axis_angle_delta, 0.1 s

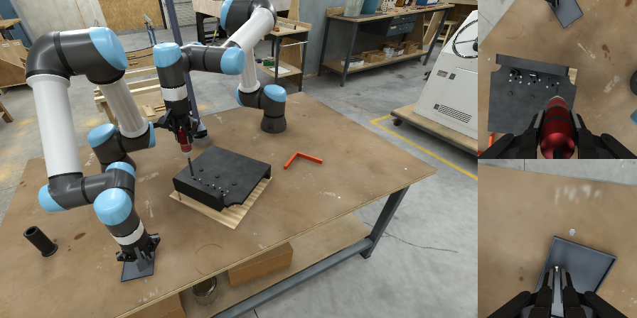R 581 -360 29, -10 -1 -99, 12 -99 0, 8. L 352 -128 273, 1 -3 -100, -72 -69 1, 37. Camera 1076 -218 724, -72 29 -63, 41 91 -5

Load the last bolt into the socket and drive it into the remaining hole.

right position: 0.1 0.0 0.0; rotation: -0.11 -0.99 0.00 1.0; gripper: 0.9
left position: 0.0 0.0 0.1; gripper: 2.7
